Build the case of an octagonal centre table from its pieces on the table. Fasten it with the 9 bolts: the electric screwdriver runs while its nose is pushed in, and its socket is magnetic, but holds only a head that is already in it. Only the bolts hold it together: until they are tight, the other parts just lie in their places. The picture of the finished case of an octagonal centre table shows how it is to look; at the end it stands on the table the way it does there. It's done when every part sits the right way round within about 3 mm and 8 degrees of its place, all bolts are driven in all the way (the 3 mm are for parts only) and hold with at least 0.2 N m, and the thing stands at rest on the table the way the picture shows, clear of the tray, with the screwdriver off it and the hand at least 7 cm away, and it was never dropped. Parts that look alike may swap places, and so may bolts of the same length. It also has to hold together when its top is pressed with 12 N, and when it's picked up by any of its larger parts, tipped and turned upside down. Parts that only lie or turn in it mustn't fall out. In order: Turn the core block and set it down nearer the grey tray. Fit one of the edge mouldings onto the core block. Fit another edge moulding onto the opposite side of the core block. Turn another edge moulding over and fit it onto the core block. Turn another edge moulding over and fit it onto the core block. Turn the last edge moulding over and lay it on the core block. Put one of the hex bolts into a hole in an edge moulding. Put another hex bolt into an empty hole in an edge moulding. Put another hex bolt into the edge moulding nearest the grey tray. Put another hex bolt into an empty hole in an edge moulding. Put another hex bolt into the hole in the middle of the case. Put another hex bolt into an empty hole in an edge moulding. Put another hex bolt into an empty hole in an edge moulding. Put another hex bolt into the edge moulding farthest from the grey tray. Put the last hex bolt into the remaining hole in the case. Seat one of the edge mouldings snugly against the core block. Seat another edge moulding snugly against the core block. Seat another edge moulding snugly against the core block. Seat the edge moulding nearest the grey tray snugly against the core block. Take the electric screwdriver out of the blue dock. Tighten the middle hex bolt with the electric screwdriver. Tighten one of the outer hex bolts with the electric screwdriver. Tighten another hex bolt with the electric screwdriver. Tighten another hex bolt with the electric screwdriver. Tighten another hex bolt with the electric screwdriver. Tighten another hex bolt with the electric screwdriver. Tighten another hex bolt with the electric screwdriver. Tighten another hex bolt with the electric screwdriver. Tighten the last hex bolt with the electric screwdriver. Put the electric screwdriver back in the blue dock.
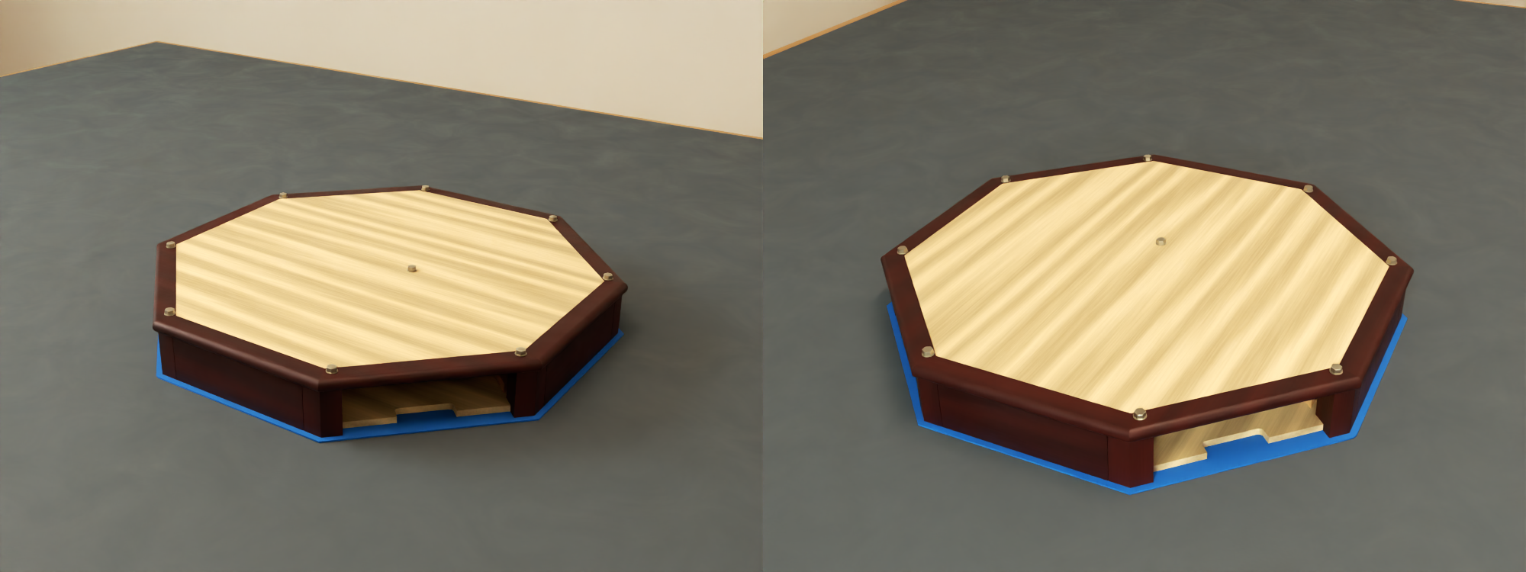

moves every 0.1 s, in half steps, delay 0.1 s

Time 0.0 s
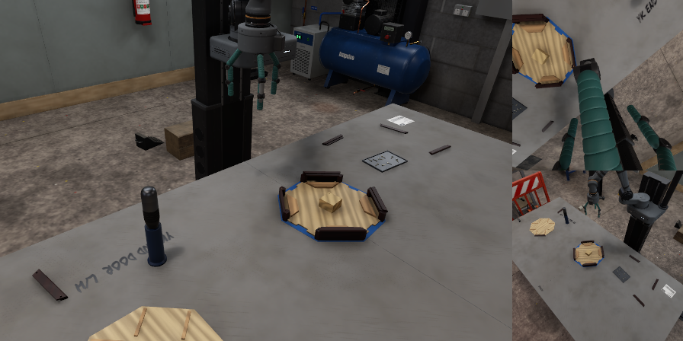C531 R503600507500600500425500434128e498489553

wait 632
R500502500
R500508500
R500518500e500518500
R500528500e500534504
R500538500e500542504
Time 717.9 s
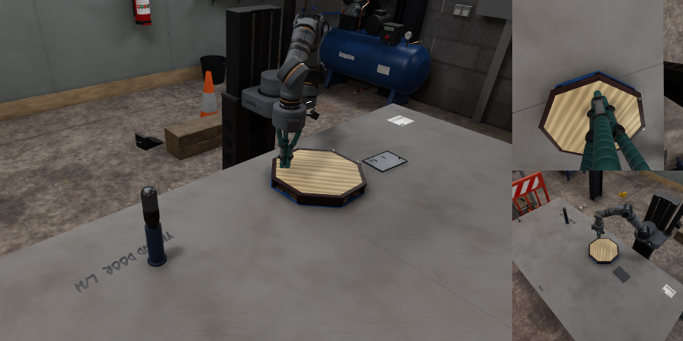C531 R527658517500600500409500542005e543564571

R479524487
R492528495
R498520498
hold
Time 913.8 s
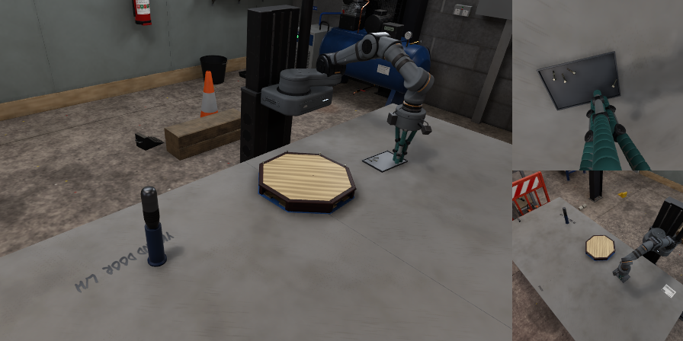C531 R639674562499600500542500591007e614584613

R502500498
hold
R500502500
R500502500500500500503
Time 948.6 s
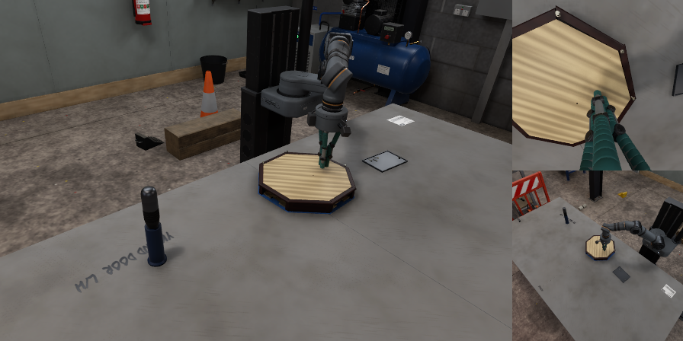C531 R564664531500600500542500591006e574581588

hold
hold
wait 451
R489500493
R477500482
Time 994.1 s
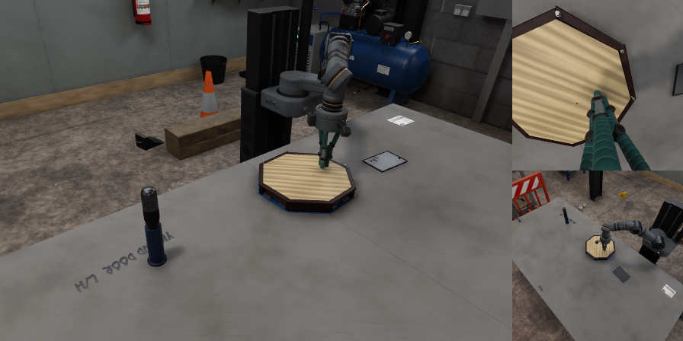C531 R564664531500600500542500591006e574581588

R466500474
R462502473
R464500475
R468500478
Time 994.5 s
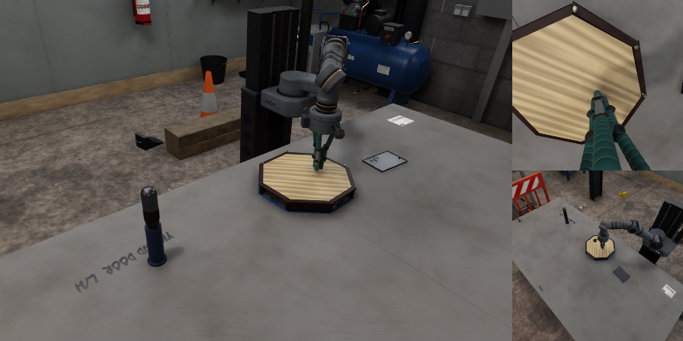C531 R557664526500600501542500591006e569583583

R481500485
hold
R500500500
hold
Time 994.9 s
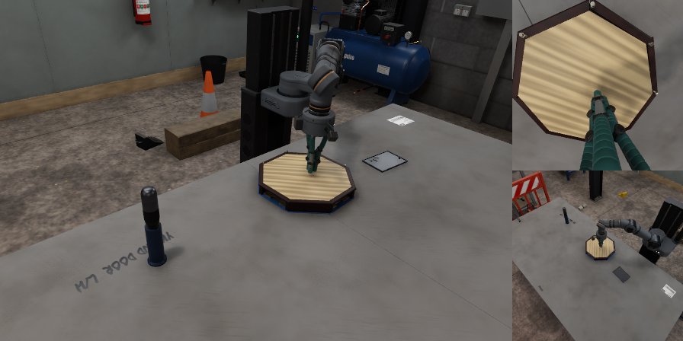C531 R553664523500600501542500591006e566584580

hold
hold
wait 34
R502502498
R504504496
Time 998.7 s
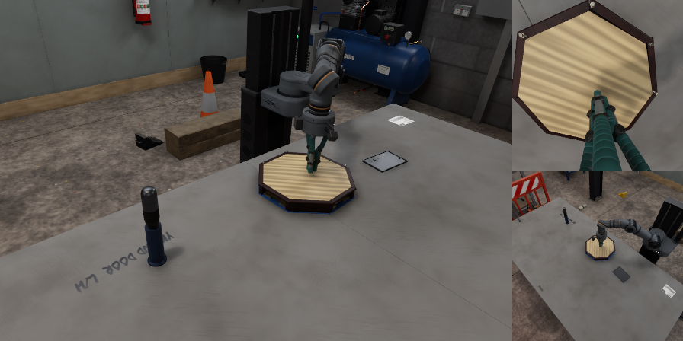C531 R553664523500600500542500591006e566584580

R504504496
R504504496
hold
R500502500
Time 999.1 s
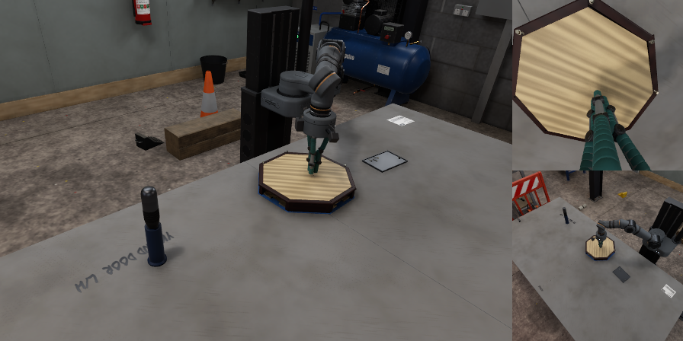C531 R553664522500600500542500591006e566585579

R498502500
R500504500
R500504500
R500504502
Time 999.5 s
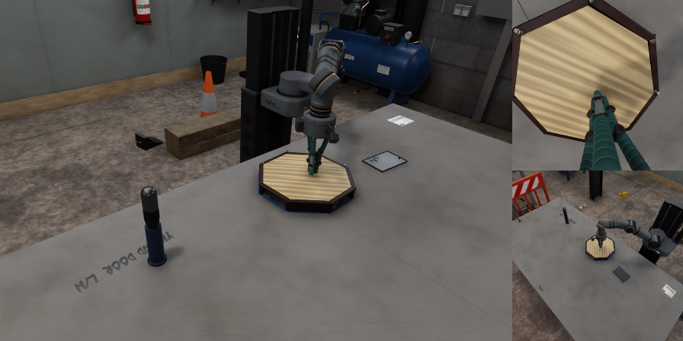C531 R553665522500600500542500591006e566585579

hold
hold
hold
hold
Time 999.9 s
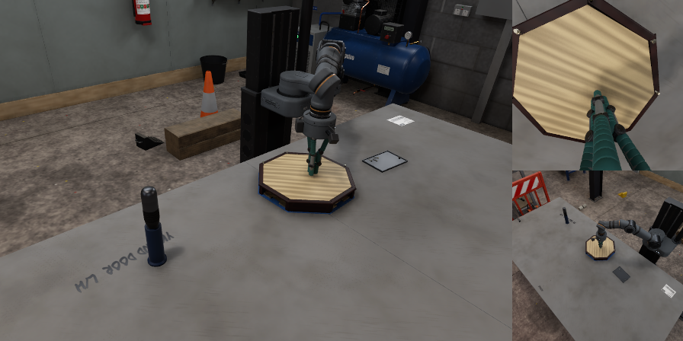C531 R553665522500600500542500591006e566585579

hold
hold
hold
hold
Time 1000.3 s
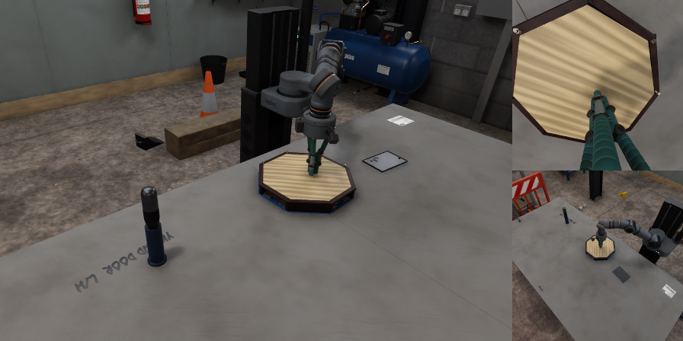C531 R553665522500600500542500591006e566585579

hold
hold
hold
hold
hold
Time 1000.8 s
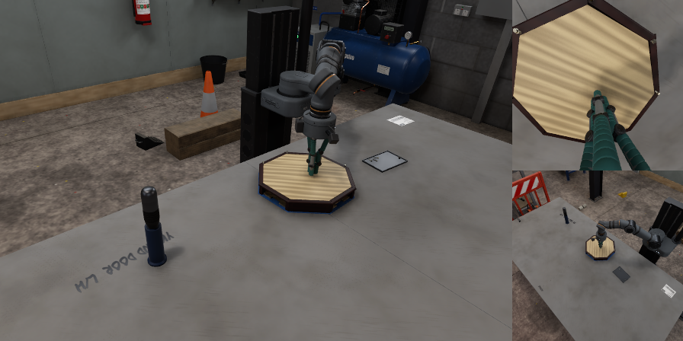C531 R553665522500600500542500591006e566585579

hold
hold
hold
hold
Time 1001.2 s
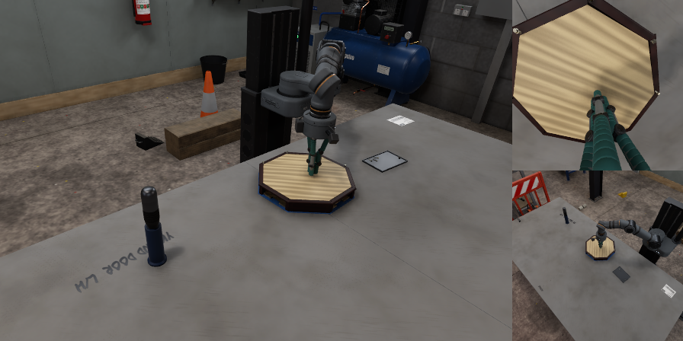C531 R553665522500600500542500591006e566585579

hold
hold
hold
hold
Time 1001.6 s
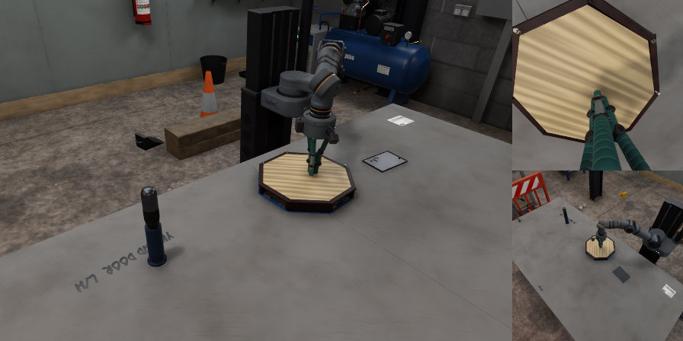C531 R553665522500600500542500591006e566585579

hold
hold
hold
hold
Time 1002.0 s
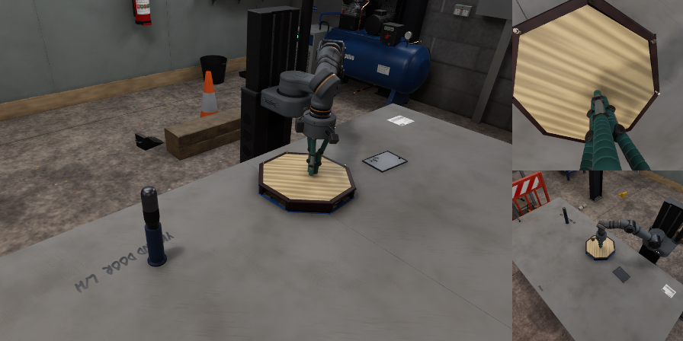C531 R553665522500600500542500591006e566585579

hold
hold
R500500500500500500503
hold
hold
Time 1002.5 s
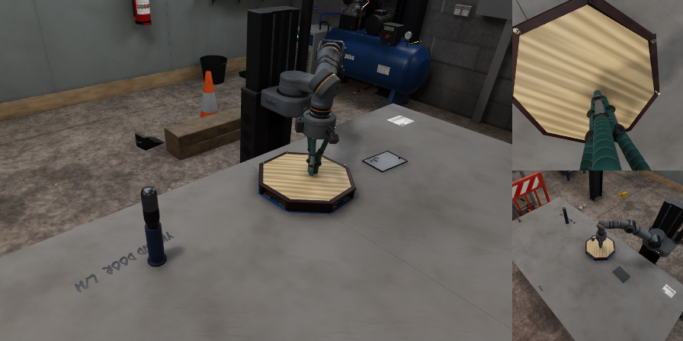C531 R553665522500600500542500591006e566585579

hold
hold
hold
hold
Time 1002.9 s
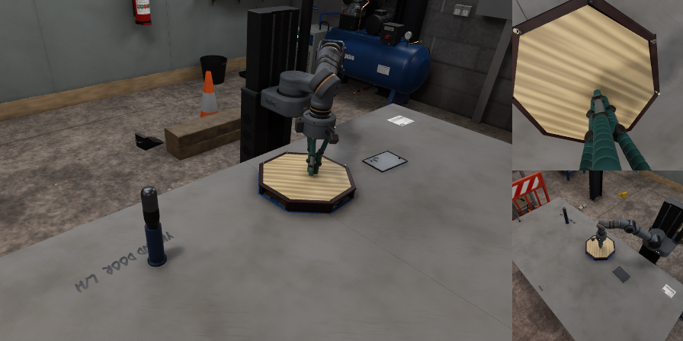C531 R553665522500600500542500591009e566585579

hold
hold
hold
R502500498
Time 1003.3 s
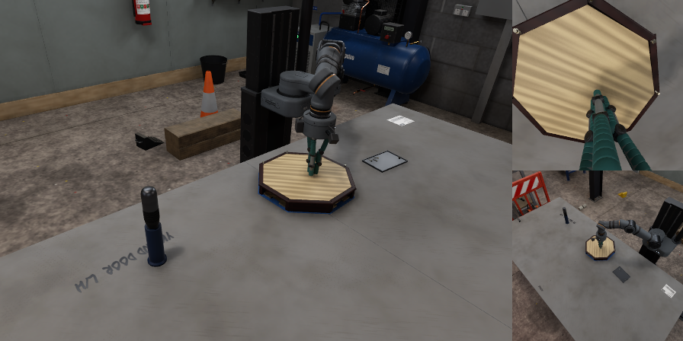C531 R553665522500600500542500591009e566585579

hold
R502498498
R502496498
hold
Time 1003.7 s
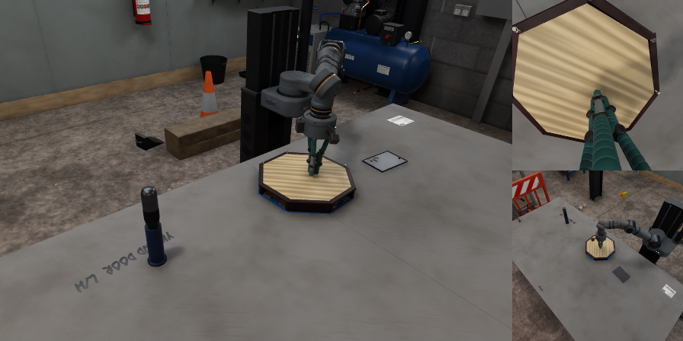C531 R554665522500600500542500591009e567585579

R502498498
R502496498
R502496498
R502498498
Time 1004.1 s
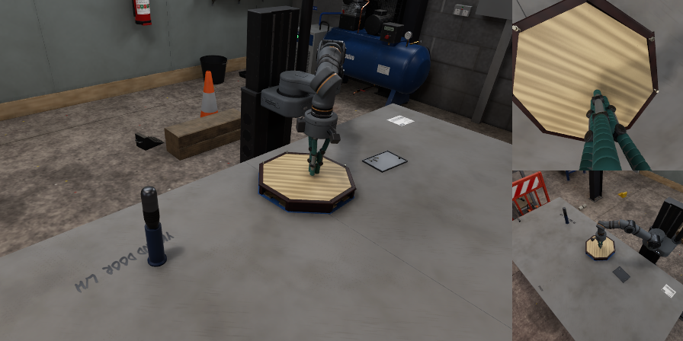C531 R554665521500600500542500591009e567585579

hold
hold
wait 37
R500500500500500500503
hold
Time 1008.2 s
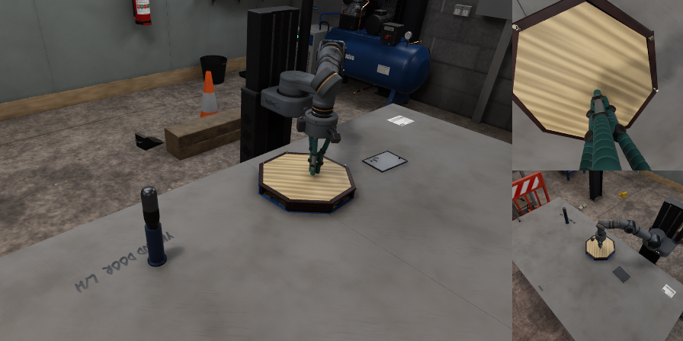C531 R554664521500600500542500591009e567585578

hold
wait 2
R500502500
R500504500
R500504500
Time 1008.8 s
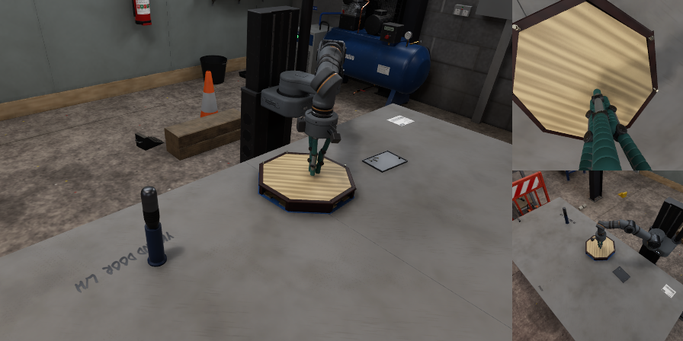C531 R554664521500600500542500591012e567585578

R500504500
hold
hold
R500500500500500500497
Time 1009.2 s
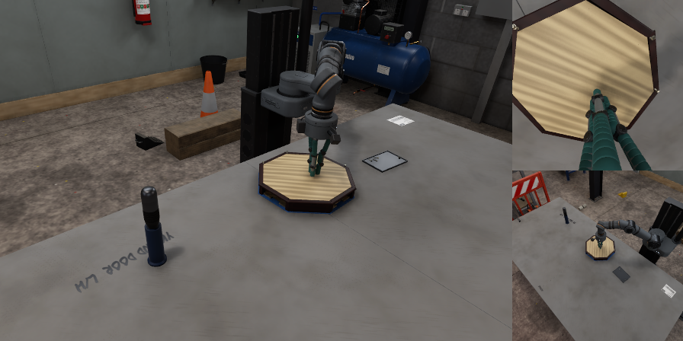C531 R554665521500600500542500591012e567585578

R500500500500500500506
hold
hold
hold
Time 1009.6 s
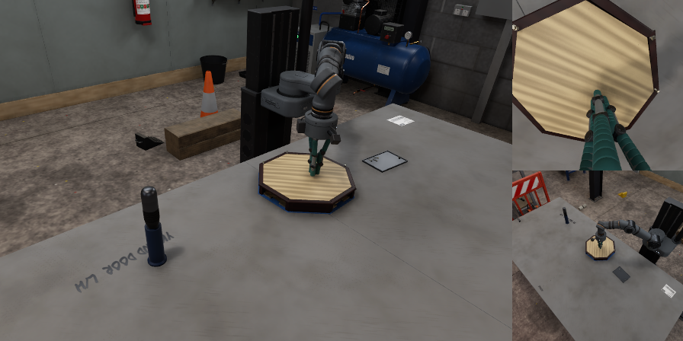C531 R554665521500600500542500591008e567585578

hold
hold
hold
R500500500500500500503
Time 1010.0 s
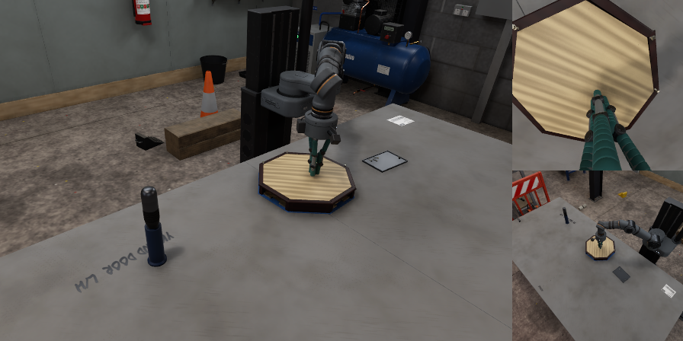C531 R554665521500600500542500591008e567585578

hold
hold
hold
hold
